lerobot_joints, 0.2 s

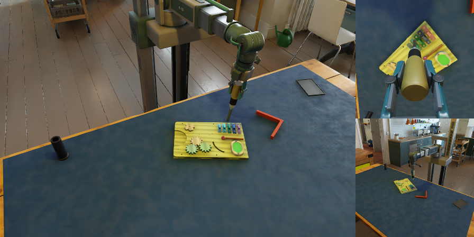R joints 0 92 77 77 -2 -97 71, 644 -4 217, -9 -3 -100, 94 34 -10, 34. Torso joints 693. Base. Camera 1320 -602 872, -66 33 -67, 45 90 0
{"j1.pos": -0.4, "j2.pos": 91.9, "j3.pos": 77.4, "j4.pos": 77.4, "j5.pos": -1.9, "j6.pos": -97.0, "j7.pos": 70.5, "grip.pos": 36, "t1.pos": 693.4, "forward.pos": 0.0, "left.pos": 0.0, "turn_left.pos": 0.0}

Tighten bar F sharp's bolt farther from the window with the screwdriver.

{"j1.pos": 0.5, "j2.pos": 92.3, "j3.pos": 60.8, "j4.pos": 60.7, "j5.pos": -0.1, "j6.pos": -92.0, "j7.pos": 69.3, "grip.pos": 25, "t1.pos": 693.5, "forward.pos": 0.0, "left.pos": 0.2, "turn_left.pos": 0.0}
